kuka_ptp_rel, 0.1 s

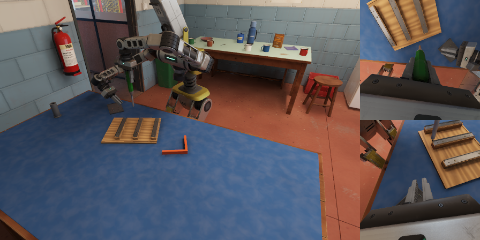R joints 44 51 -48 86 -70 91 -104, 408 -203 73, -30 67 -68, 81 56 19, 12. L joints 123 0 -105 84 -55 81 87, 385 -70 267, 0 0 -100, 17 -99 0, 28. Torso joints 358. Base. Camera 977 959 734, -59 -60 -55, -71 70 -1

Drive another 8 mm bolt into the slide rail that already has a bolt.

R: PTP_REL {A1 1.16, A2 0.91, A3 -1.45, A4 2.88, A5 -4.93, A6 0.40, A7 -1.58}
R: GRIP(16.2)
L: PTP_REL {A1 0.66, A2 3.98, A3 -0.54, A4 5.94, A5 -0.76, A6 -1.42, A7 1.39}
L: GRIP(0.0)
